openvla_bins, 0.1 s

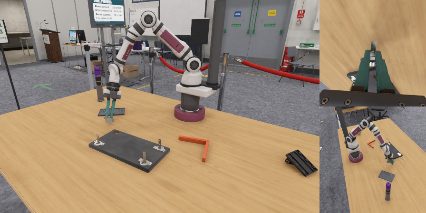R -256 55 1003, -15 99 5, 91 12 39, 10. Camera 1232, 0 -93 -38

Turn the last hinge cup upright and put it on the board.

129 125 129 137 130 129 24
